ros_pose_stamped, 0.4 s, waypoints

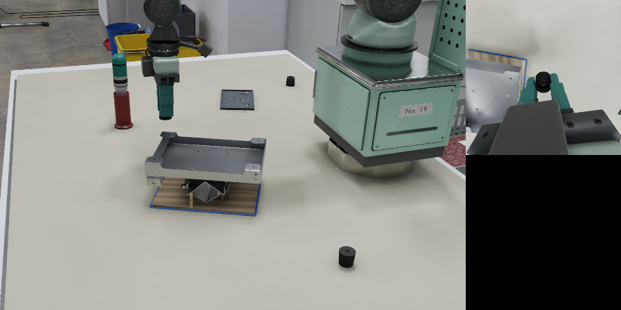R 455 -114 131, 1 -1 -100, -6 -100 1, 25. Camera 674 1009 591, -28 -85 -45, -95 31 2
pose: {position: {x: 0.4551, y: -0.1144, z: 0.1314}, orientation: {x: 1.000, y: -0.029, z: 0.004, w: 0.003}}
gripper: {position: 0.0252}

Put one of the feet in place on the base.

pose: {position: {x: 0.4643, y: -0.0563, z: 0.1353}, orientation: {x: 1.000, y: -0.003, z: 0.003, w: 0.003}}
gripper: {position: 0.0002}
